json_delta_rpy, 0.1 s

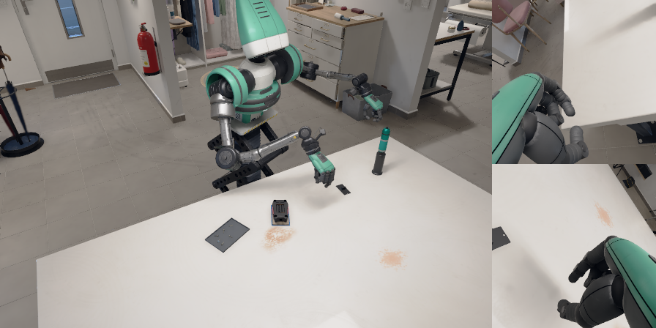R 535 -159 855, -1 -8 -100, 100 -3 -1, 15, tips 15 24 125, 15 64 126, 7 44 74, -10 40 66, -21 39 60. L 451 434 860, 0 0 -100, -100 0 0, 6, tips 18 -32 107, 18 -62 108, 6 -44 74, -10 -40 66, -22 -39 59. Base. Camera 1075 -1160 1738, -57 59 -58, 74 68 -4

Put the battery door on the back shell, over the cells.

{"right": {"position": {"x": 5.4, "y": 20.2, "z": -6.0}, "rotation": {"roll": 1.0, "pitch": -0.1, "yaw": -4.4}, "grip": 0.07, "thumb": {"thumb_x": 0.5, "thumb_y": 1.8, "thumb_z": -1.0}, "index": {"index_x": 1.1, "index_y": -5.0, "index_z": -0.8}}}
